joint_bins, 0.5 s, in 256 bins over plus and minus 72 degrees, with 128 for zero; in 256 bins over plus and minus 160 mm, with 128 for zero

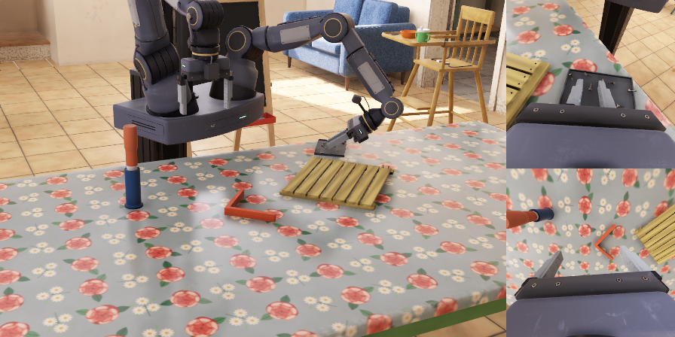R joints 16 14 2 93 -21 69 13, 433 -372 1022, 0 0 -100, 34 94 0, 110. L joints 10 71 -13 62 12 94 19, 435 208 787, -69 -45 -57, -55 83 0, 28. Torso joints 508. Base. Camera 1514 -1470 1446, -60 72 -36, 76 65 2

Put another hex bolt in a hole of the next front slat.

128 128 128 128 128 128 128 255 127 131 128 125 126 129 126 0 128 128 128 128
